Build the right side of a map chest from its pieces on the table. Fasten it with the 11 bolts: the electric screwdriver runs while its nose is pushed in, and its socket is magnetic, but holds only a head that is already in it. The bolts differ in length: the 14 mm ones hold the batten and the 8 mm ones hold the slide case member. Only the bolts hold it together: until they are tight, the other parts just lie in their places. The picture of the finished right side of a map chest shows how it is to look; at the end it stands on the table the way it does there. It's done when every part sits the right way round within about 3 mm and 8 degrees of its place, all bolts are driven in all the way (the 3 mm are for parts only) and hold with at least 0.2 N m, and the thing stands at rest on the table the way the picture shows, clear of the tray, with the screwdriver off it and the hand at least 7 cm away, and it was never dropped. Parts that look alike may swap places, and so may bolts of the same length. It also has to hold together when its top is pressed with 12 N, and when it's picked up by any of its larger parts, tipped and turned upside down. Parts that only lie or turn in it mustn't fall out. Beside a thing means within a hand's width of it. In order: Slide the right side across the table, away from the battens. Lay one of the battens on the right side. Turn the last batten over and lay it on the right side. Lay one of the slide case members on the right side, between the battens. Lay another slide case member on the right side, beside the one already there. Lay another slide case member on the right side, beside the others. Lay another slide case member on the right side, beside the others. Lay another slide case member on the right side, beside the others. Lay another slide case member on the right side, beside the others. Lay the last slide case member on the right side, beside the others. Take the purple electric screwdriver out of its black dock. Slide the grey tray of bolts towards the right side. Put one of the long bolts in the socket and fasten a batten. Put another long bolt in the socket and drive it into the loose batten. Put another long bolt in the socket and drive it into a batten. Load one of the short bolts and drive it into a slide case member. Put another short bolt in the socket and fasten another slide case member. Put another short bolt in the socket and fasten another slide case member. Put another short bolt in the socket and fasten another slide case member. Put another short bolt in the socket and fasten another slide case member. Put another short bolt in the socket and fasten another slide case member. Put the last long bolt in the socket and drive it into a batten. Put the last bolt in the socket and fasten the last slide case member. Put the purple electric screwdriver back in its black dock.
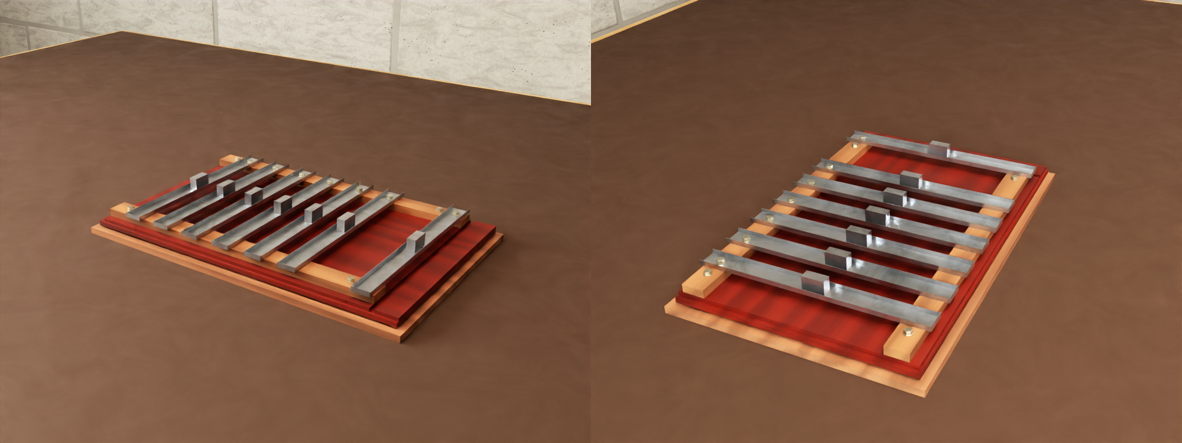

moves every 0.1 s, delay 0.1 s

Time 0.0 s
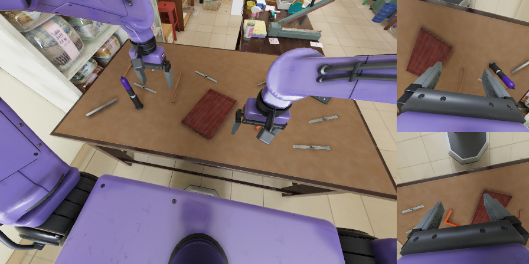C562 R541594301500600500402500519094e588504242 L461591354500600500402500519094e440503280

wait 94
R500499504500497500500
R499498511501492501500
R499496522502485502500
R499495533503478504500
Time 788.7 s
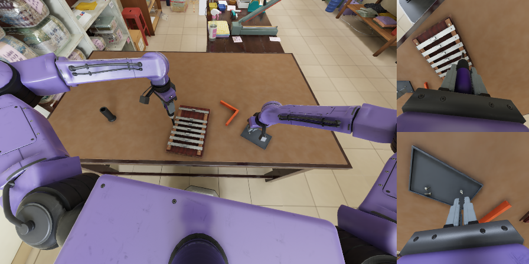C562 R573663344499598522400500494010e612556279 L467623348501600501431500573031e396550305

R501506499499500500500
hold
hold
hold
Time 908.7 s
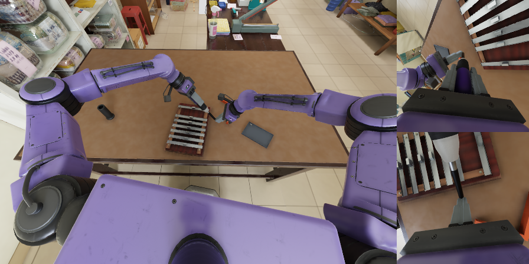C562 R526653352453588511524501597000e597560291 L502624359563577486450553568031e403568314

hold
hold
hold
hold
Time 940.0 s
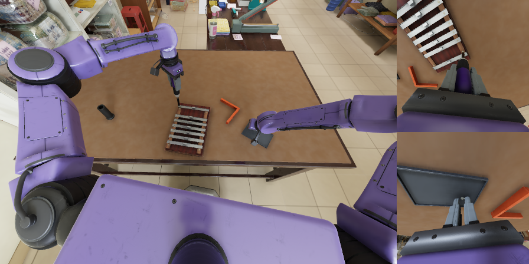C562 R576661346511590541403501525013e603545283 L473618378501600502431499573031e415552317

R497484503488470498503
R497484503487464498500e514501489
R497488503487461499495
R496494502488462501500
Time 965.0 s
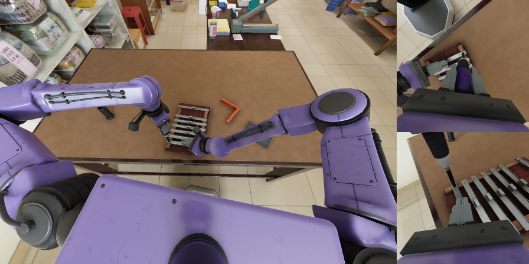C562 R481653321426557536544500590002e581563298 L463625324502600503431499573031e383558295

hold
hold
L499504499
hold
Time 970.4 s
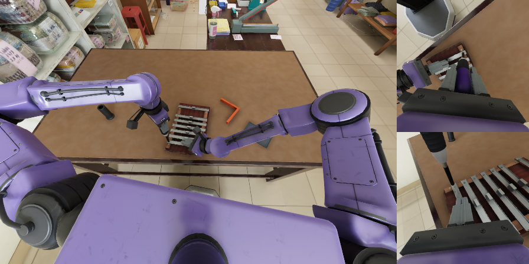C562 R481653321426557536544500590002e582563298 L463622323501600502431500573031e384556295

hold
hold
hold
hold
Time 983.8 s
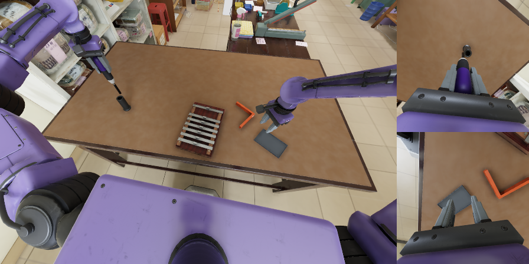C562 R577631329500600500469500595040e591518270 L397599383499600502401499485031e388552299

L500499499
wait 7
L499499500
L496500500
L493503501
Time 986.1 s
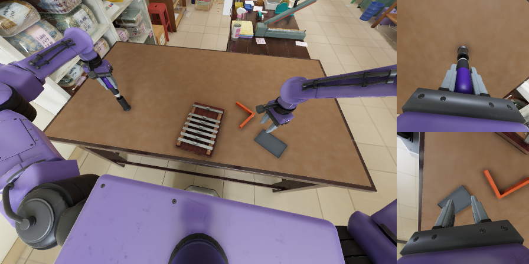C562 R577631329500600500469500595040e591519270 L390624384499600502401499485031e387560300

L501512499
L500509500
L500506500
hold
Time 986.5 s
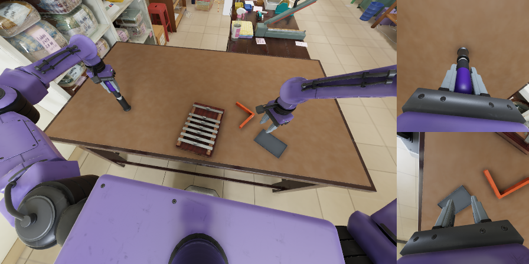C562 R577632329500600500469500595040e591519270 L391629384499600502401499485031e387562300

hold
hold
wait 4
L501500500500500500531
hold
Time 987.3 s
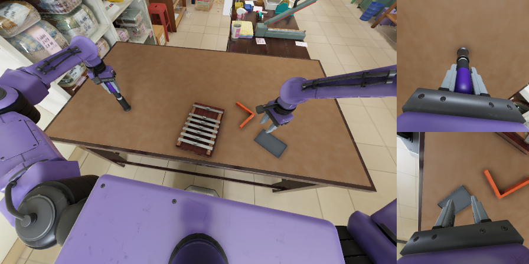C562 R577632329500600500469500595040e591519270 L390630384499600502401499485031e387562300

hold
hold
hold
hold
hold
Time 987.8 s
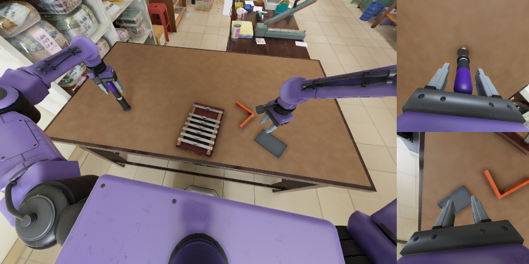C562 R577632329500600500469500595040e591519270 L391630384499600502401499485062e387562300

L500495499
L499490499
L500481499
L500473500
L501462500
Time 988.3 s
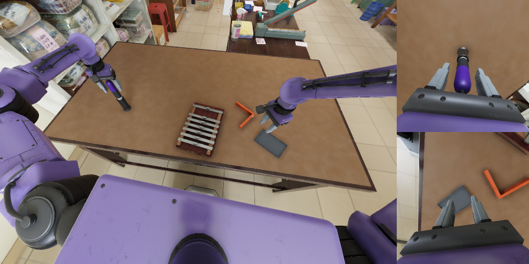C562 R577632329500600500469500595040e591519270 L391626384499600502401499485062e387561300

L501454500
L501450500
L501450500e504487500
L500453500
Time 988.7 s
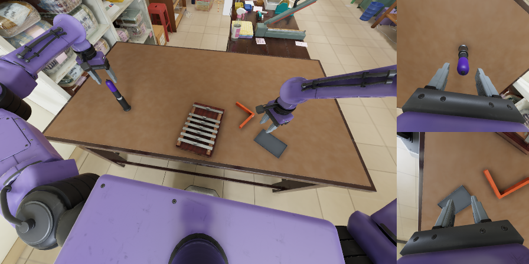C562 R577632329500600500469500595040e591519271 L391612384499600502401499485062e387557299

L500458500
L500468501
L500478501
L500488500
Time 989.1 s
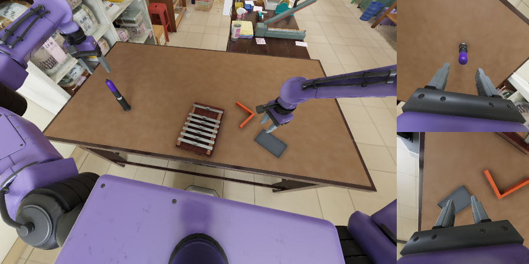C562 R577631329500600500469500595040e591518270 L391599384499600502401499485062e389553299

hold
L500498500
hold
hold
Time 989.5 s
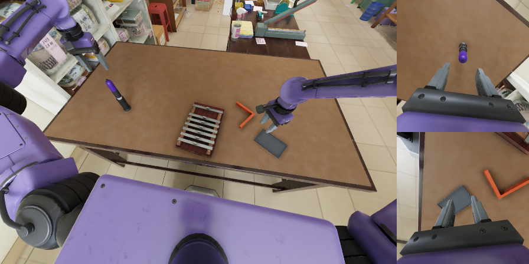C562 R577631329500600500469500595040e591518270 L391597384499600502401499485062e389551300

hold
hold
hold
hold
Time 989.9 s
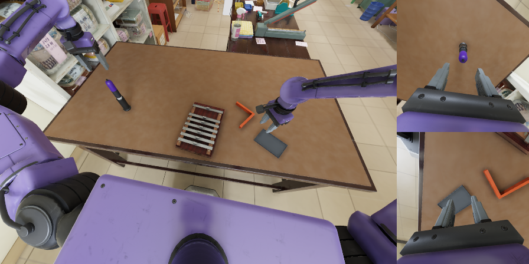C562 R577631329500600500469500595040e591518270 L391597384499600502401499485062e390551300

hold
hold
hold
hold
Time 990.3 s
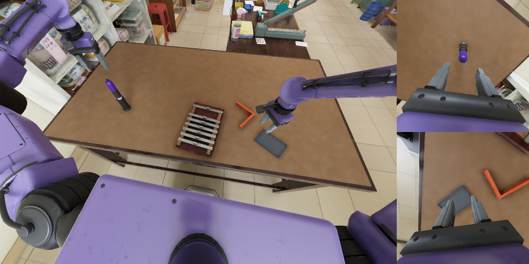C562 R577631329500600500469500595040e591518270 L391597384499600502401499485062e390551300

done
